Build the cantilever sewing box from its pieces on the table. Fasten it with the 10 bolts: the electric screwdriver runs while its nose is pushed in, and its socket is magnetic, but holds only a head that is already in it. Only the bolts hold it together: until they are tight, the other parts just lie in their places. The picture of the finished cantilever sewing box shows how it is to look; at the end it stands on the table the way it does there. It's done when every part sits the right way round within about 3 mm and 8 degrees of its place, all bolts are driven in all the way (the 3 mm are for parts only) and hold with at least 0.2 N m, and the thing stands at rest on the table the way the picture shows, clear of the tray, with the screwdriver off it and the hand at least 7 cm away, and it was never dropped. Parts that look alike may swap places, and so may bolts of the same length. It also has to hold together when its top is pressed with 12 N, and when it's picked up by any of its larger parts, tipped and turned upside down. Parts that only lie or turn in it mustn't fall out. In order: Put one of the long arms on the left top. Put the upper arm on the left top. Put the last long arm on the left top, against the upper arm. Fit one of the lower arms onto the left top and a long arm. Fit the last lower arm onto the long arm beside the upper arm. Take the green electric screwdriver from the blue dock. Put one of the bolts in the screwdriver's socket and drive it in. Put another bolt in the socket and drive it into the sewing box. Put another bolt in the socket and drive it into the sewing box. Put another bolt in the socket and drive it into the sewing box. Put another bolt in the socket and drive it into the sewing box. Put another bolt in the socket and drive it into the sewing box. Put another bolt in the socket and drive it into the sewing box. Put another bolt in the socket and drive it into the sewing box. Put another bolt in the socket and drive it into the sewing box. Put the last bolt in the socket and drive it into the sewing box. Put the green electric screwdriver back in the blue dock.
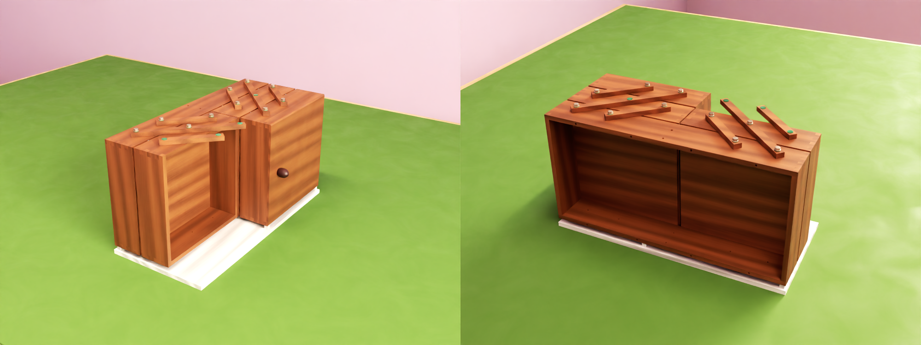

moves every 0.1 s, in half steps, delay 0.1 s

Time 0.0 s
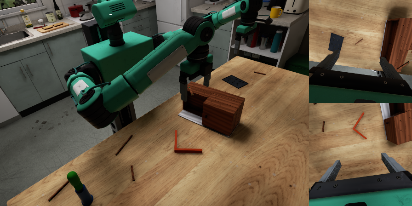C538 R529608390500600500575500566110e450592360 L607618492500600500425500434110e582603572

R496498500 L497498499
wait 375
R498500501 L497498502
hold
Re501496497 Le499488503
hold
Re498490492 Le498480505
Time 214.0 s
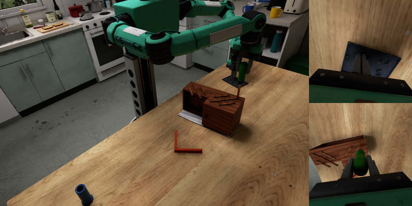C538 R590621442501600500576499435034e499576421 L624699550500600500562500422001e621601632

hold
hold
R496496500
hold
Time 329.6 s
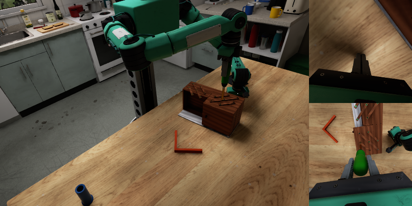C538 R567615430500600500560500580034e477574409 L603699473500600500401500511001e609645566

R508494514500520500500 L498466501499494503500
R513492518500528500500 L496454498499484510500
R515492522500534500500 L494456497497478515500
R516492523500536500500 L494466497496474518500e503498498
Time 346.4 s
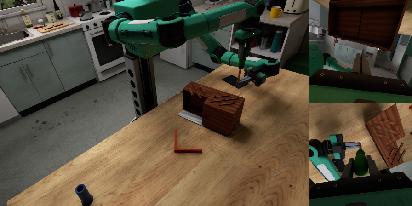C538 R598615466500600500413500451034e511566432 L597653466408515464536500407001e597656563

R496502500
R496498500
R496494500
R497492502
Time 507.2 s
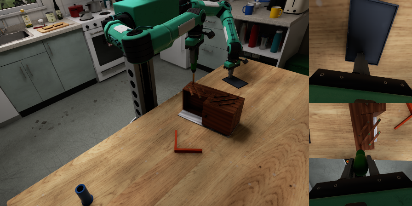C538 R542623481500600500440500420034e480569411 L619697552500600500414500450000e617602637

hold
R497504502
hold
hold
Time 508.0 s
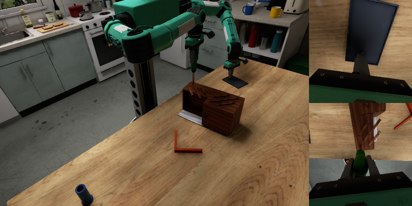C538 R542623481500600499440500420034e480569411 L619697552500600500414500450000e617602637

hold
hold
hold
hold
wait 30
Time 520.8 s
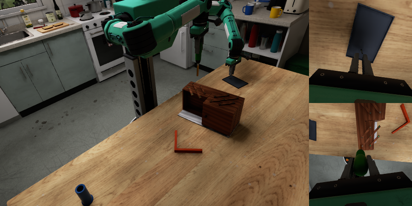C538 R549609479500600500447500415034e483562414 L620691551500600500423500437010e618601637

R589494479502468499500 L489516501499466498500e503506494
R594492479499468498500 L489518501500466500500
R591488478499466498500 L491516500500468500500
R587486479499466498500 L492518502500474500500
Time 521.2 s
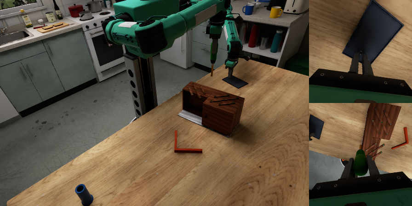C538 R568608474500600500469500405034e494564419 L618695551500600500441500419010e618602636

R583486476499468498500 L494516501500484500500
R581488477499468498500 L495514503500494500497
R571490478501472497500 L497508502
R556490482501478497500
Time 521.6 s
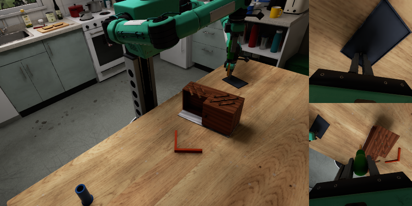C538 R587606469500600500493500400034e504564427 L617699551500600500452500412003e618605635

R537492488499486498500
R519494494499492498500
R508496498500496500500
R502496499500498500500
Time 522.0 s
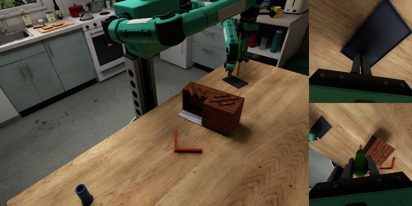C538 R596606466501600500505500400034e510564432 L617699551500600500452500412004e618605635

hold
R496496500 L498502501500500500495
hold
hold
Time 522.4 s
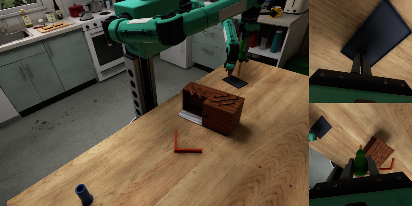C538 R597605466500600500506500400034e510564433 L617699551500600500453500412004e618605635

hold
hold
hold
hold
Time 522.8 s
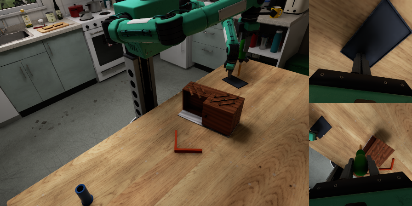C538 R597605466500600500506500400034e510564432 L617699551500600500453500412001e618604636

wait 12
L498500501
L498494501
L497482499499502498500
L495462487493504495500
L491448473488508491500
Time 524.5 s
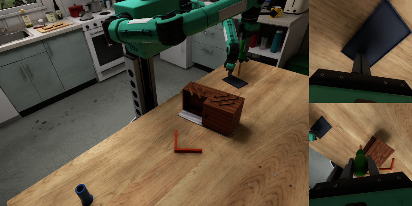C538 R597606466500600500506500400034e510564432 L617698551500600500452500412001e618604636

L487452457483512487500
L482464444477514483500
L483468438473516481500
L483468438473516481500
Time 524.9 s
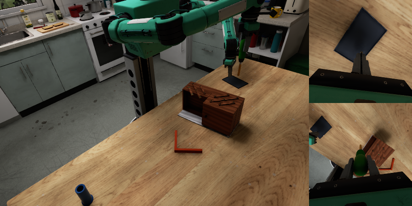C538 R597605466500600500506500400034e510564432 L615688542509599487445494417001e618602637

L483468441473516481500
L483466441472516479500
L480466440472516479500
L477466439473516481500
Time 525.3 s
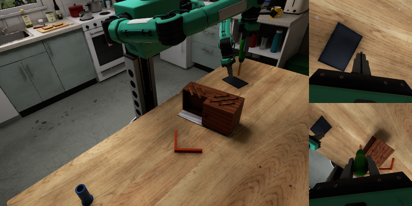C538 R597605466500600500506500400034e510564432 L612682529520592466434487426001e618604635

L479466438473516481500
L479464438473516481500
L482464439473516481500
L483464438473516481500
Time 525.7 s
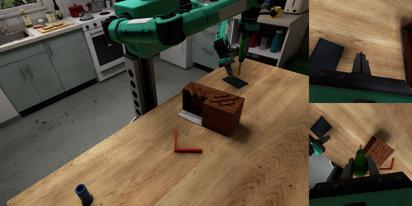C538 R597605466500600500506500400034e510564432 L608675516527580446424484437001e618610633

L486466439475516480500
L484468440474516478500e499530478
L483468441472516479500
L479466443473516481500
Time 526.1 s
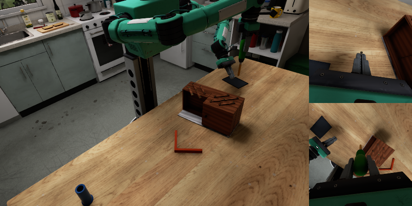C538 R597605466500600500506500400034e510563432 L605668503530563429415485450001e617617629

L476466442473516481500
L478466441473516481500
L479468443473516481500
L481466442473516481500
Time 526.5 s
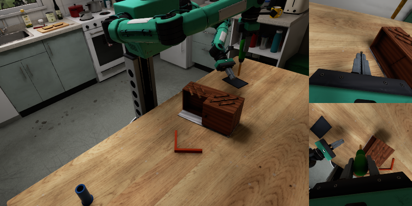C538 R597605466500600500506500400034e510563432 L601661490528543414407489464001e615625624

L477464439473516481500
L475466436473516481500e485548460
L482474436479512484500
L490484441487508489500
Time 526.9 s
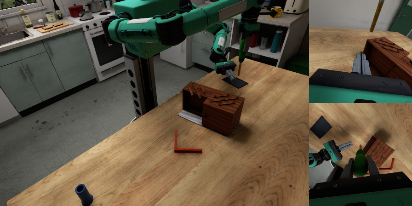C538 R597605466500600500506500400034e510563432 L597654477522522405403497477001e612635617

L498492455493504495500
L502496471496502498500
L501498486
hold
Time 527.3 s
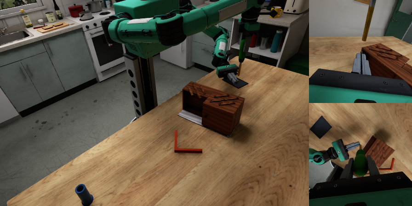C538 R597606466500600500506500400034e510563432 L597652466519514403402500481001e611641609

hold
hold
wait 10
R496502500
R497512502
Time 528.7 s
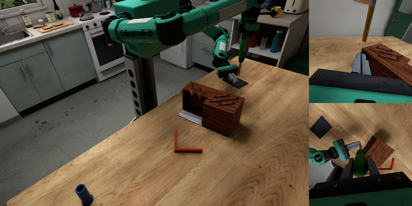C538 R597606466500600500506500400034e510563432 L597652466519514403402500481001e611641609

R497524502
R498530501
R498526501
R497518502
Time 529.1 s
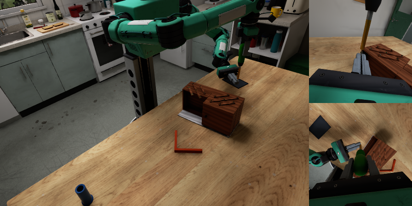C538 R597611466500600500506500400034e511566432 L597652466519514403402500481001e611641609

R495510503 L497496502
R496508500
R497510499
R497510499
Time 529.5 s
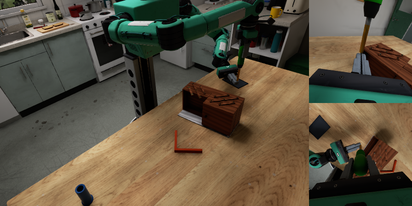C538 R597614467500600500506500400034e510568432 L597653466519515403402500481001e611640609

R496508500
R494508501
R494508501
R496510500
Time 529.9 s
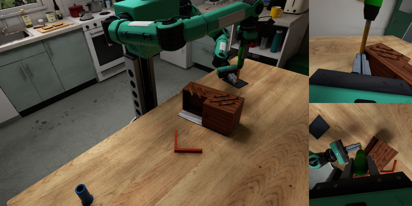C538 R597615467500600500506500400034e510568432 L597653466519515403402500481001e611640609

R496510500 L497492499
R496508500
hold
R497500502
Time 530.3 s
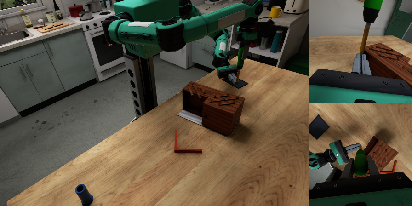C538 R597615466500600500506500400034e510569431 L597653466519515403402500481001e611640609

R495496503
R495494503
R494494501
hold
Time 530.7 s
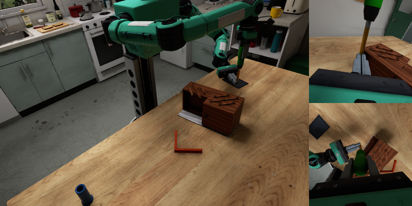C538 R597614467501600500506500400034e510568431 L597652466519514403402500481001e611640609

hold
hold
hold
hold
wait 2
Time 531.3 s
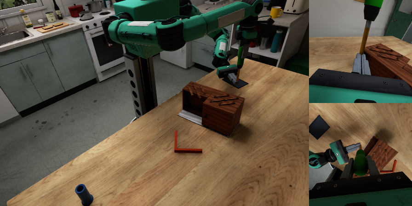C538 R597614467501600500506500400034e510568431 L597652466519514403402500481000e611641609

hold
hold
hold
hold
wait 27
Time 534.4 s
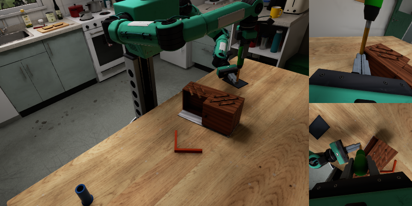C538 R597614467501600500506500400034e510568431 L597652466519514403402500481000e611641609

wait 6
L497496499500500500514
L497498499500500500511
hold
L498496501
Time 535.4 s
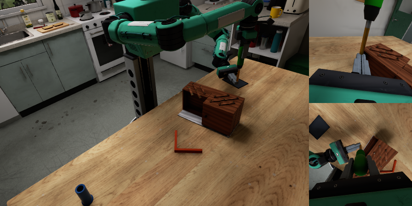C538 R597614467501600500506500400034e510568431 L597652466519514403402500481000e611640609

hold
hold
R497496502 L497498502
R496488500 L495496512
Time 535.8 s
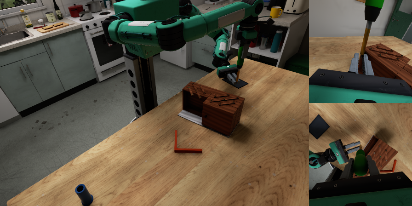C538 R596614467500600500506500400034e510568431 L597652466519514403402500481011e611640609

R496476500 L496492525503500501500
R496466500 L499490539514502501500
R494464501 L504490548526502501500
R479472500 L509490545534502504500
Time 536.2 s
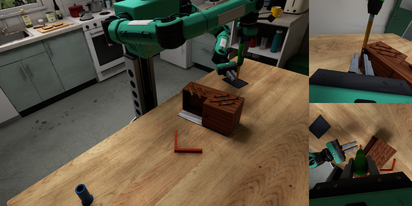C538 R596610467500600500506500400034e510566432 L597651472518521404402501482011e613635613

R460482498 L511492540537504504500
R433494495 L511490535537504504500
R411502493 L513490534539504503500
R400506494 L512488533539504503500
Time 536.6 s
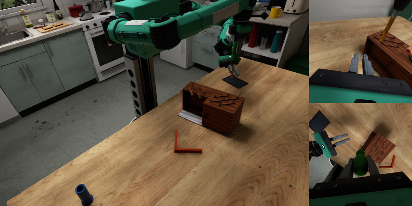C538 R586607466501600500506500400034e504564427 L600649481515546413401502484011e623616615

R396506495 L510486534539504503500
R394504496 L510486538537504504500
R392504497 L510486538538504506500e514448492
R393508498 L510486538540504505500
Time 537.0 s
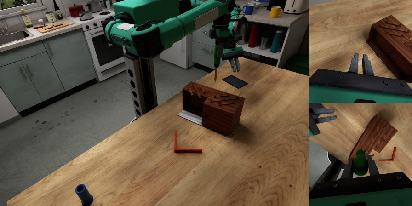C538 R565609465501600500506500400034e489566416 L603647489511569428401504488011e627603615

R399510500 L509484536539504503500
R413514501 L509484536537504504500
R432514502 L511484535537504504500
R462516501 L514484536539504503500
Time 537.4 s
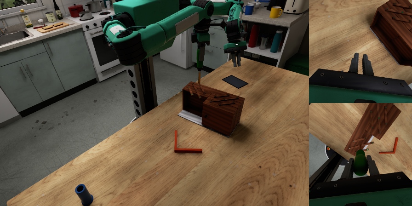C538 R545612465501600500506500400034e473568408 L606644497507586450400503492011e629595613

R485514502 L514482536539504503500
R497508502 L514482538537502504500
R497502502 L516482541537502504500
L515482540539504503500
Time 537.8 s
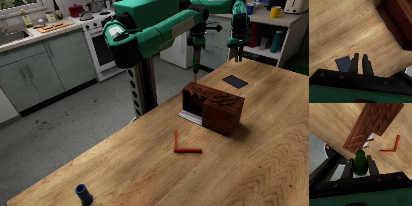C538 R542615465500600500506500400034e470570407 L609641505503597475400502495011e631591609

L512482537536504503500
L509484527527502503500
L503488517517500502500
L500494509509500500500
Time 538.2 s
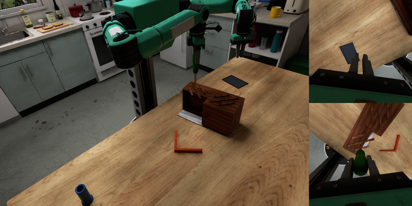C538 R542615465500600500506500400034e470570407 L612637512500600497400500498011e633588604

hold
hold
hold
hold
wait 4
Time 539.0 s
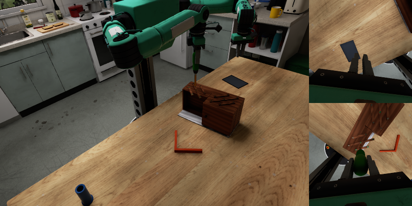C538 R542615465500600500506500400034e470570407 L612637512500600500400500498011e633588603

hold
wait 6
R498498501
R504504500
R509512500
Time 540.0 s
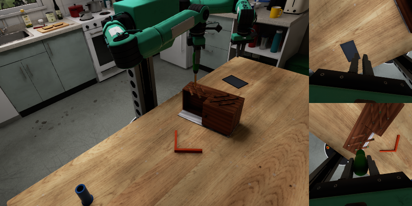C538 R542615465500600500506500400034e470570407 L612637512500600500400500498011e633588603

R506516499
R502514499
R497510499
R496506500
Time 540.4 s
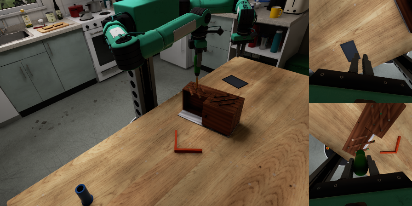C538 R544619465500600500506500400034e471572407 L612637512500600500400500498011e633588603

R497508499
R499508498 L497498499
R499508498
hold
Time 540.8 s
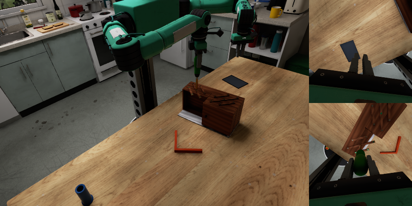C538 R544620465500600500506500400034e471573407 L612637512500600500400500498011e633588603

R496498500
hold
hold
hold
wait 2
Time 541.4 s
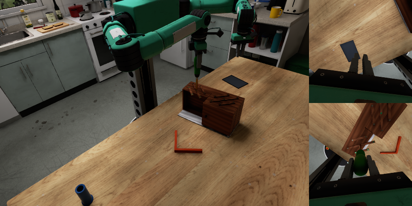C538 R544621464500600500506500400034e471573407 L612637512500600500400500498011e633588603

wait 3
R498504501
R498508501
R497510499
hold
R497508499
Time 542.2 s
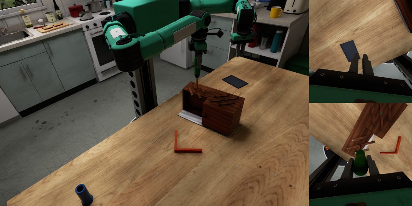C538 R544621465500600500506500400034e471573407 L612637512500600500400500498011e633588603

hold
hold
hold
R496506500
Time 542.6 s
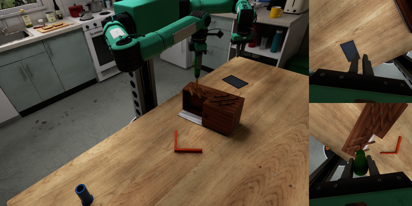C538 R544622465500600500506500400034e471574407 L612637512500600500400500498011e633588603

R496508500
hold
hold
hold
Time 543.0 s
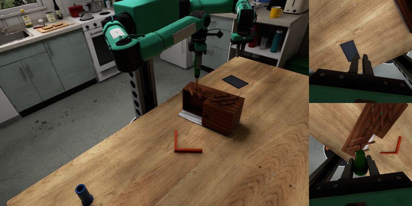C538 R544622465501600500506500400034e471574407 L612637512500600500400500498011e633588603

hold
hold
hold
hold
